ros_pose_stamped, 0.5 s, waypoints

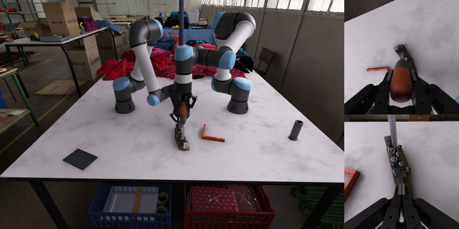R 348 -10 51, 69 0 -73, -1 -100 0, 0. L 474 7 232, 2 1 -100, -32 -95 -2, 35. Camera 1267 -17 686, -85 -3 -52, -3 100 -1
right_pose: {position: {x: 0.3477, y: -0.0098, z: 0.0514}, orientation: {x: 0.929, y: -0.004, z: 0.370, w: 0.001}}
right_gripper: {position: 0.0000}
left_pose: {position: {x: 0.4738, y: 0.0073, z: 0.2317}, orientation: {x: -0.987, y: 0.162, z: -0.010, w: 0.009}}
left_gripper: {position: 0.0351}

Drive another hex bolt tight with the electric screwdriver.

right_pose: {position: {x: 0.3478, y: -0.0099, z: 0.0465}, orientation: {x: 0.931, y: -0.003, z: 0.366, w: 0.001}}
left_pose: {position: {x: 0.4743, y: 0.0075, z: 0.2236}, orientation: {x: -0.987, y: 0.162, z: -0.010, w: 0.009}}
left_gripper: {position: 0.0259}
